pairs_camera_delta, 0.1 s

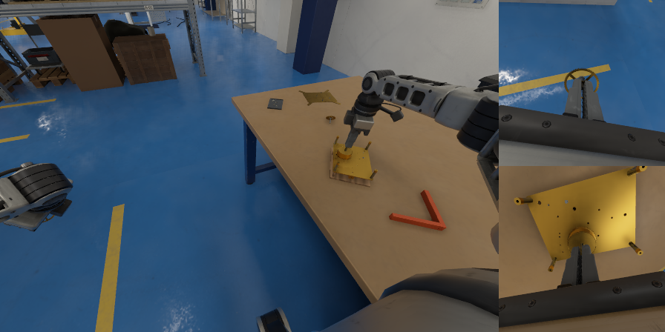R 352 -81 657, 0 71 71, -31 67 -67, 4. L -507 110 455, -70 37 61, 12 -78 61, 4. Base. Head -20 45. Camera 499, 0 -71 -71

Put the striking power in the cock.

R: position x=+0 y=+0 z=+0 rotation rx=+0.0 ry=-0.4 rz=-0.3 grip=-4 | L: grip=-4 | base forward=+0 left=+0 turn_left=+0.0 | head pan=+0.1 tilt=+0.0
